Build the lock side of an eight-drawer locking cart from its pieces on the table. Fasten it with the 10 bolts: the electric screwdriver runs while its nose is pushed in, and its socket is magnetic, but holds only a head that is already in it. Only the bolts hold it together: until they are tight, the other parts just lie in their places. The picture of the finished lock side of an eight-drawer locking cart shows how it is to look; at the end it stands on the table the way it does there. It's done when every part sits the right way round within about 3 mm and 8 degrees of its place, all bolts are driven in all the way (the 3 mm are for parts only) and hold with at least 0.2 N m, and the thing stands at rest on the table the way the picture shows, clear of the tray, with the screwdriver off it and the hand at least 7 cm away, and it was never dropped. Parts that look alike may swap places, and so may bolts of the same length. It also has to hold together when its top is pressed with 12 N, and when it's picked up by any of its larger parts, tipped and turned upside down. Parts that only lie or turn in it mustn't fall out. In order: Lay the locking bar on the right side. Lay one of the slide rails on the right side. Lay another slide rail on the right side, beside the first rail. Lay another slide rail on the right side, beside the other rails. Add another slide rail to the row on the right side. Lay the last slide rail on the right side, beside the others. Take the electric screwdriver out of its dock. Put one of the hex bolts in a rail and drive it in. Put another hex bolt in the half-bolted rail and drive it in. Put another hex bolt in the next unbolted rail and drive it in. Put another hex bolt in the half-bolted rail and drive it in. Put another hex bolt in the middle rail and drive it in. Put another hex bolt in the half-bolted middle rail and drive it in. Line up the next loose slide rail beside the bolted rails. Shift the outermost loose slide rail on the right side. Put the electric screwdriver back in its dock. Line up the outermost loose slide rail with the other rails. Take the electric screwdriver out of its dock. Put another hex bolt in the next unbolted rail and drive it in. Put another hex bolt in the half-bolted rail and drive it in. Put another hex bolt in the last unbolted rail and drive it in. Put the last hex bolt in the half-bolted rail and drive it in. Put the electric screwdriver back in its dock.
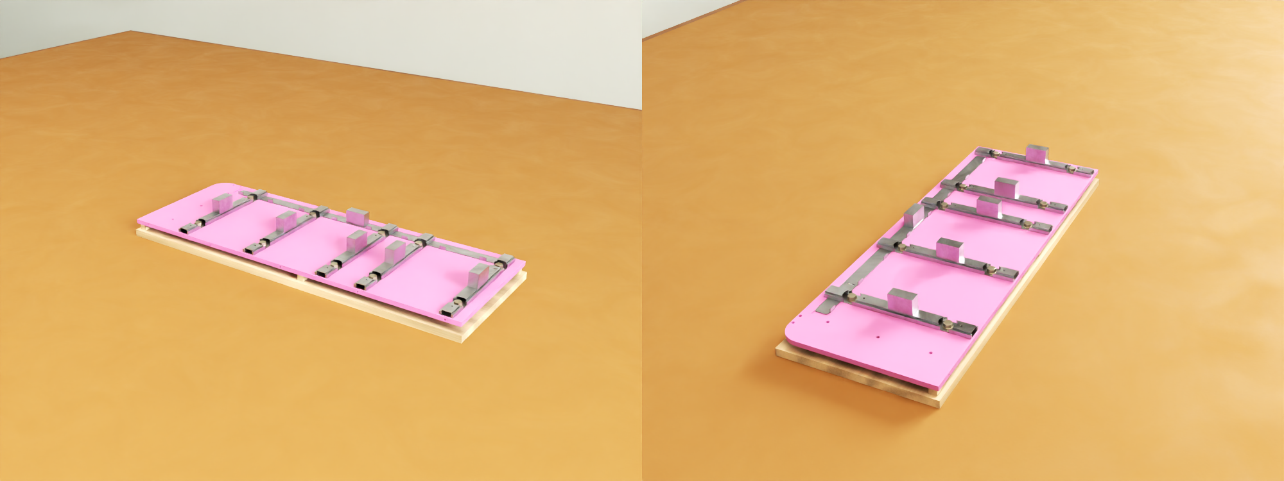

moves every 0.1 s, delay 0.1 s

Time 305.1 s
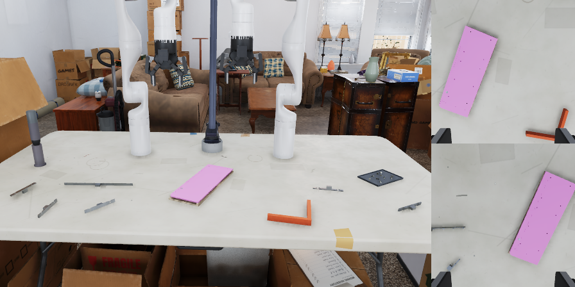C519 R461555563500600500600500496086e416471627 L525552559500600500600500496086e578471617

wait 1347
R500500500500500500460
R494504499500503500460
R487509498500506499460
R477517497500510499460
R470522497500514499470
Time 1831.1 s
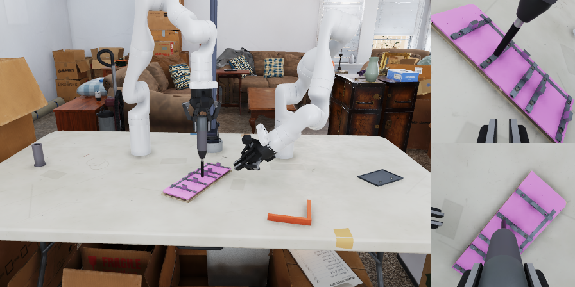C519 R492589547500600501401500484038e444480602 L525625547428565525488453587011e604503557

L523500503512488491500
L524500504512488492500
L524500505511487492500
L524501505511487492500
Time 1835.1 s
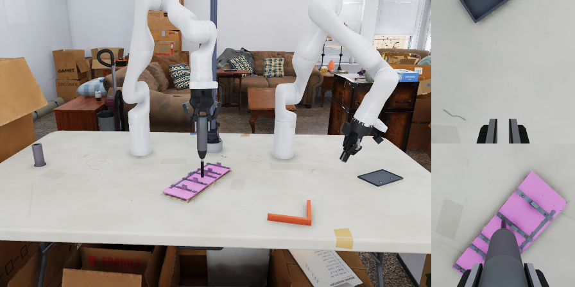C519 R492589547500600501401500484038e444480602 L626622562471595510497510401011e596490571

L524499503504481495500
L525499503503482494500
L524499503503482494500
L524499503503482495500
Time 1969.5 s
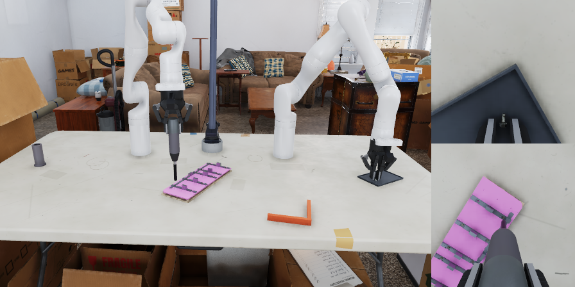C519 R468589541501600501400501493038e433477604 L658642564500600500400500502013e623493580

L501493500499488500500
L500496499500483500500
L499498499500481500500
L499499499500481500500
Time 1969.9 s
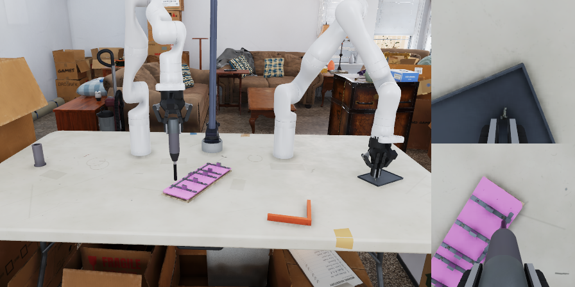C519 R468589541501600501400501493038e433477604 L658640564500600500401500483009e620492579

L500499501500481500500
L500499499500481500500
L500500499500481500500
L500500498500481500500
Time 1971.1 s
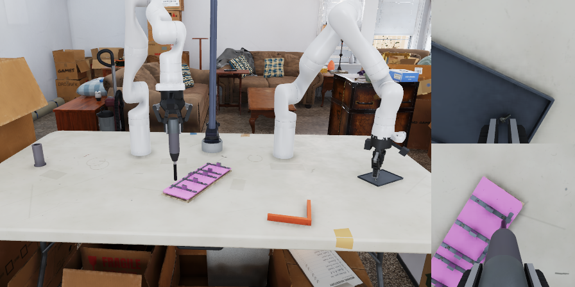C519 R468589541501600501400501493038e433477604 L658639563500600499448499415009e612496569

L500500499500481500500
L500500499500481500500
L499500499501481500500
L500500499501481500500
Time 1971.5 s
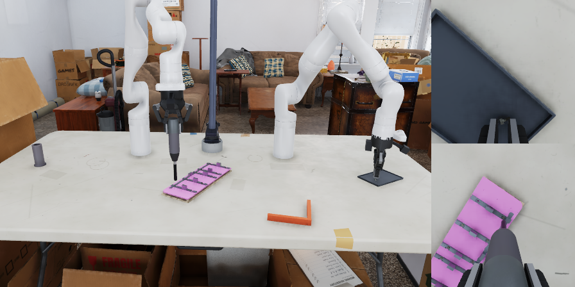C519 R468589541501600501400501493038e433477604 L658639563500600499474499403009e610497566

L500500498500482500500
L500501499500481500500
L500501499500481500500
L500500499500481500500
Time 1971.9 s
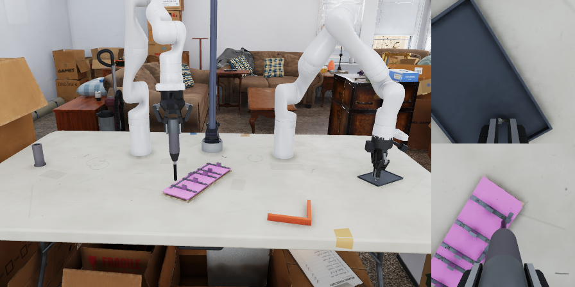C519 R468589541501600501400501493038e433477604 L658639562500600500501500400009e607499563

L501499499500481500500
L499500498500481500500
L500500499500481500500
L499500499500482500500
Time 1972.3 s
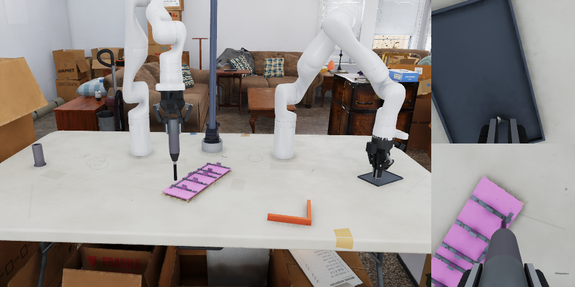C519 R468589541501600501400501493038e433477604 L658639562500600500526500403009e606501561

L500500499500481500500
L500501499500481500500
L501500499500481500500
L499500498500482500500
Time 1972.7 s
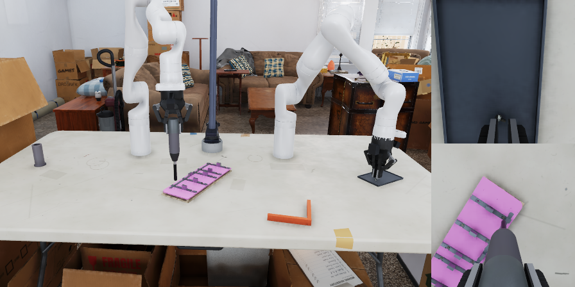C519 R468589541501600501400501493038e433477604 L658639561500600499555500416009e603503557

L500501499500481500500e493509490
L500501499500481500500
L500500499500481500500
L500500499500481500500
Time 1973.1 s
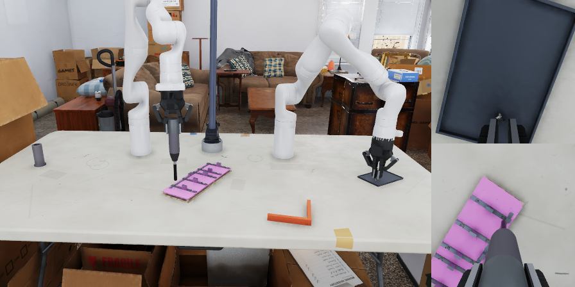C519 R468589541501600501400501493038e433477604 L658639561500600499576500435009e600506553

L500501499500481500500
L500500498500481500500
L500499498500481500500
L500499499500481500500
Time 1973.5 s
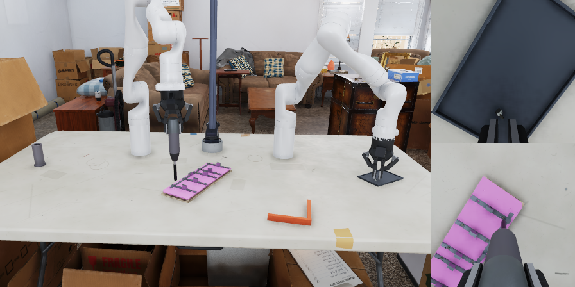C519 R468589541501600501400501493038e433477604 L658639560500600500591500459009e598509551

L500500498500481501500
L500500498500481501500
L500500499500482500500
L500500499500484500500
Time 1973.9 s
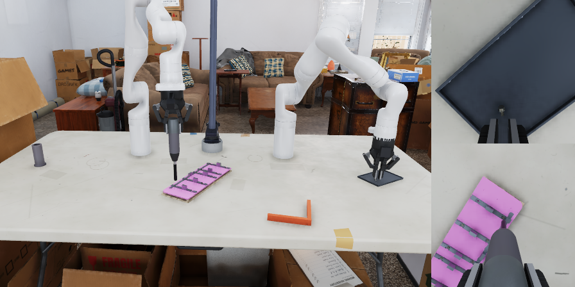C519 R468589541501600501400501493038e433477604 L658639560499600500598500482009e597511549

L500500500500490500500
hold
hold
hold
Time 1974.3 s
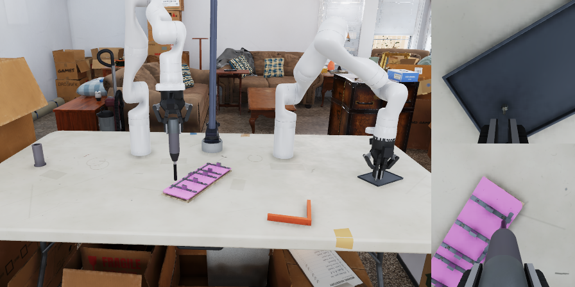C519 R468589541501600501400501493038e433477604 L658639559500600500600500497009e596512547

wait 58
L500502500500501500500
L501504501500503500500
L501506501500504500500
L501505501500503500500
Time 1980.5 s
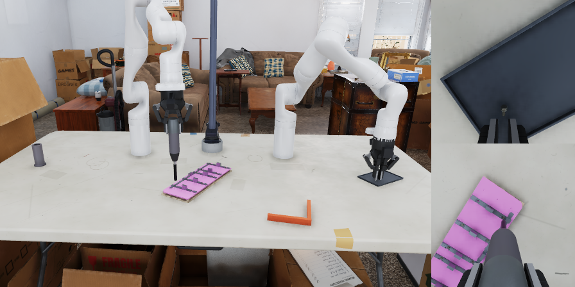C519 R468589541501600501400501493038e433477604 L658640560500600500600500495009e597513547

L500505500500502500500
L501504500
L500504500
L500504500
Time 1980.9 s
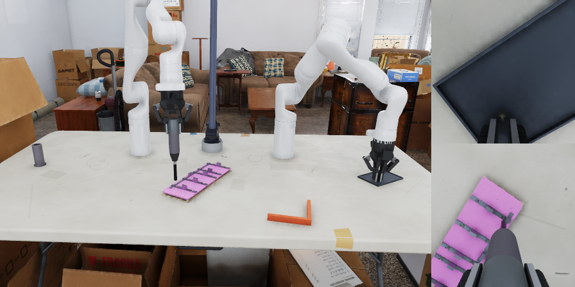C519 R468589541501600501400501493038e433477604 L658642560500600500600500492009e598514547

L499504500
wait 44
L499503500500500500497
hold
hold
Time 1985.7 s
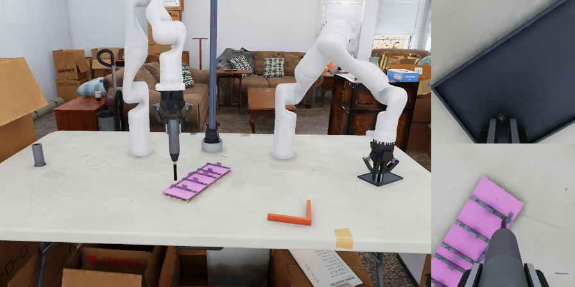C519 R468589541501600501400501493038e433477604 L658642560500600500600500492009e598514547

hold
hold
hold
L500503500500500500497
hold
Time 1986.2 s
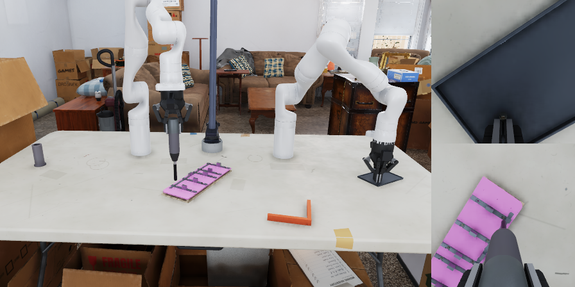C519 R468589541501600501400501493038e433477604 L658643560500600500600500492002e598514547

hold
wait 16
R500494500500502500500 L500498500
R500485500500504500500 L500491500
R501477499500509500500 L499482500500503501500e494491506
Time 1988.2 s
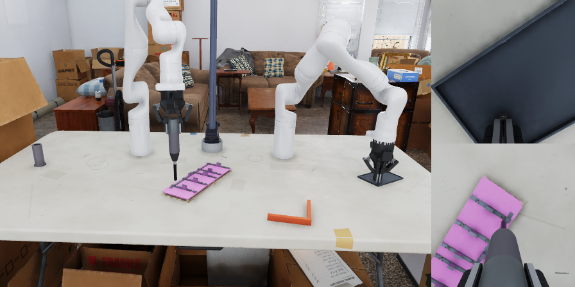C519 R468588541500600501400500495038e433477605 L658642560500600500600500492002e597513547

R503475498500514500500 L499478500500508502500
R507476497500517500500 L497477500500513504500
R512478495500519500500 L494478499500517505500
R517483492500519500500 L490479498500518505500
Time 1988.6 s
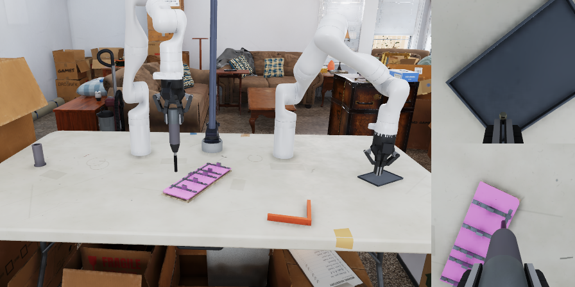C519 R469578540501600501401501516038e434476606 L657633560496600500598504479002e596507552

R520489490500519501500 L485483497500518505500
R522491489500519500500 L481487496499518506500
R523493489500518500500 L480490496499518506500
R520495489500517500500 L479492496499518505500
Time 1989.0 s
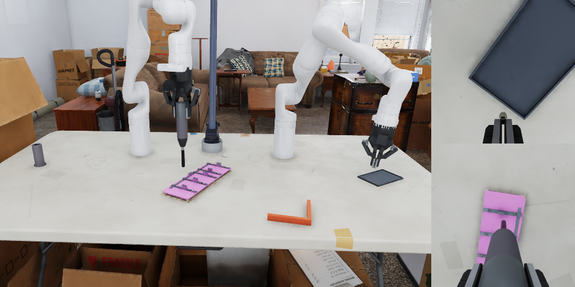C519 R478573536501600501410500543038e440479602 L651626558489599501588510454002e595501557

R516496491500514500500 L477495496498518505500
R510496493500509500500 L475497496498518506500
L477497496498518506500
R501499499 L477496495497518506500e496495505
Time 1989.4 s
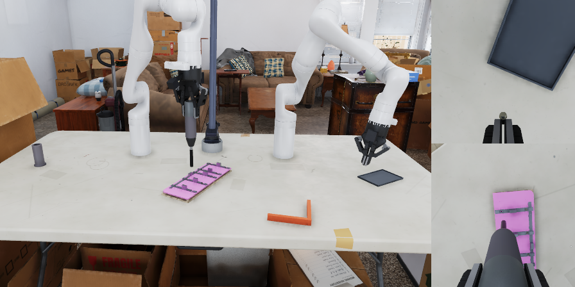C519 R483572532500600501418500558038e444481599 L642624557483598502574514434002e593498560

L477496495497518506500
L477496495497518506500
L478496495496517505500
L477496495496517506500
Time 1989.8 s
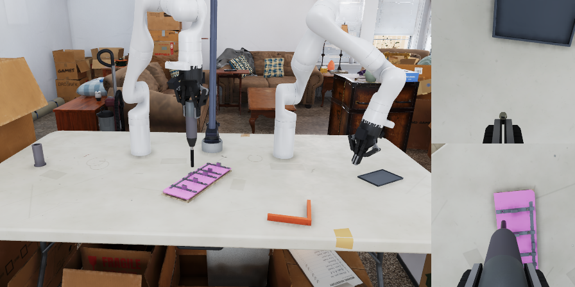C519 R484572532500600501419500558038e444481599 L632622555475597503550516415002e592494564

R500499500 L476496496496517506500
L477497496495517506500
L477497496494517506500
L477498496495517506500
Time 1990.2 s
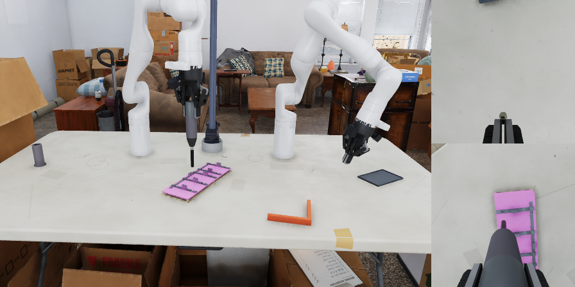C519 R484572532500600501419500558038e444481599 L622621553468595504525513404002e592492567

L477497496494517506500
L477497495494517506500
L477496495494516506500
L476496495493516506500
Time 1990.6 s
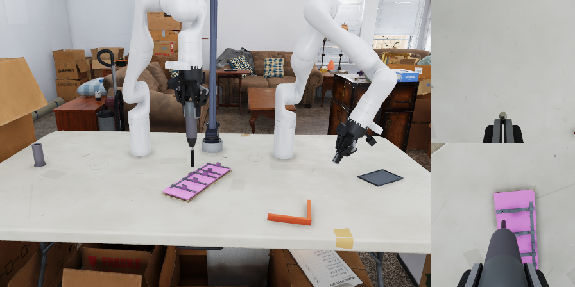C519 R484572532500600501419500558038e444481599 L613620551462592505503506400002e592491569

L477496495493516507500
L477497495493516507500
L477498495492516506500
L476497496492516506500
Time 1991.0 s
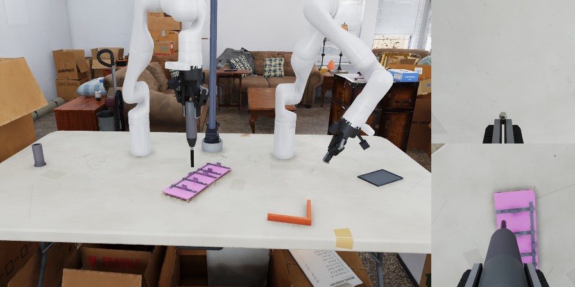C519 R484572532500600501419500558038e444481599 L602618549454589506476494403002e593489571

L476497496491516506500
L477497495491516506500
L477497495491515507500
L477497495491515507500
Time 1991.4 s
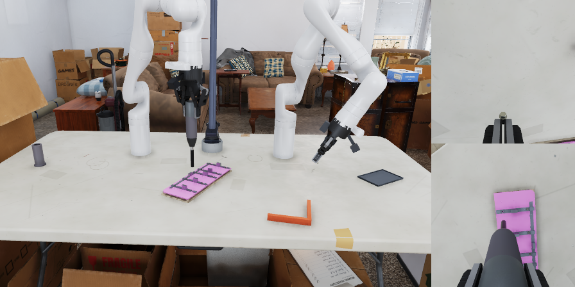C519 R484572532500600501419500558038e444481599 L594617547449586506457481412002e593488572

L477498496491515506500
L476498496491515506500
L477499496490515507500
L478500496490514507500e501503496
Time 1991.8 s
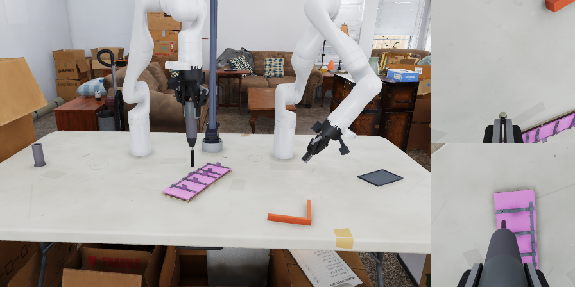C519 R484572532500600501419500558038e444481599 L584616545443582507441466427002e594489572

L478501495490514507500
L476501496489514507500
L477501496489513507500
L477501497489513507500
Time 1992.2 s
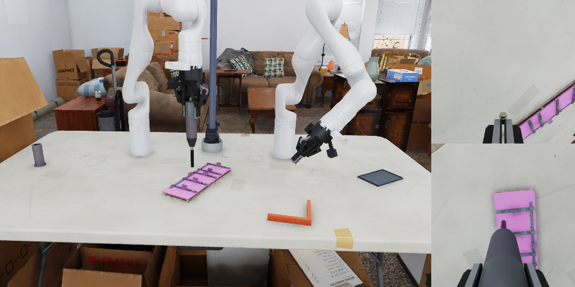C519 R484572532500600501419500558038e444481599 L573617543436576508431448450002e595490570

L478502496488513507500
L477503496488513507500
L477503496488513507500
L476503495488513507500
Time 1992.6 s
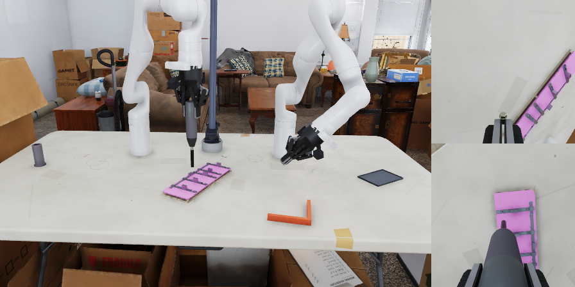C519 R484572532500600501419500558038e444481599 L563618541430571509429434474002e597493567

L478502495487512506500
L478503495487512507500
L478503495487512507500
L477504495487511507500
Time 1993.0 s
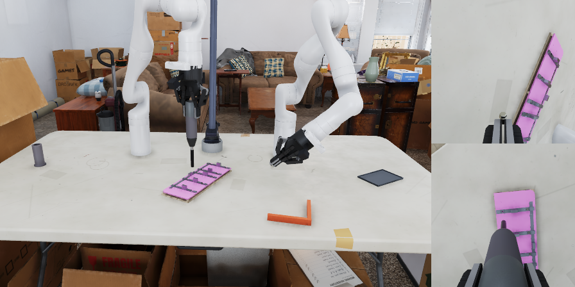C519 R484572532500600501419500558038e444481599 L554619539426567509433426496002e599495565

L477503496487511507500
L477503497487511507500
L477503496486511507500
L478504496486510507500
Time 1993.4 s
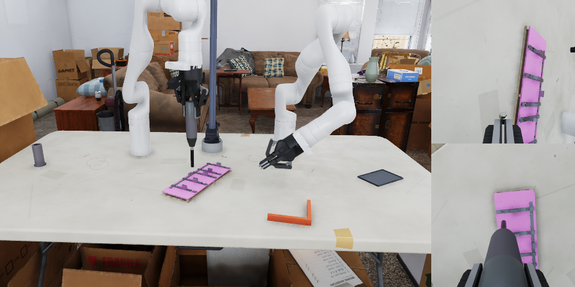C519 R484572532500600501419500558038e444481599 L544620537422561510442422522002e601499560

L479504495486510507500
L478503495486510507500e502512489
L477503496485510507500
L476503497485509507500
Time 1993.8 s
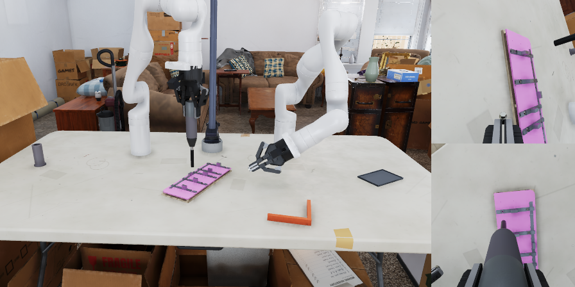C519 R484572532500600501419500558038e444481599 L535622535417555511455424546002e603504556

L478503495485508507500
L478502495485509507500
L477502495485509508500
L476502495485508508500
